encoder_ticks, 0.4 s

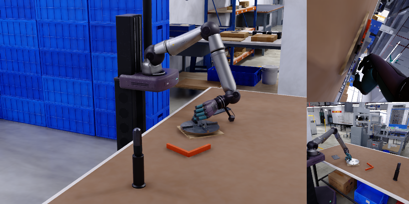R joints 1 66 -12 88 129 -81 -106, 380 -241 40, -90 -24 -35, 25 -97 2, 4, tips 17 33 106, 18 61 108, 7 43 74, -10 40 66, -21 39 59. Torso joints 632. Base. Camera 1054 -1987 682, -43 86 -29, 89 45 -1
2060,2794,1909,3045,3519,1128,848,4,17,33,106,18,61,108,7,43,74,-10,40,66,-21,39,59,632,0,0,2048

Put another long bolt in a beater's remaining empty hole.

2057,2746,1910,3052,3531,1148,851,4,17,34,106,18,61,107,7,43,73,-10,40,66,-21,39,60,632,0,0,2048
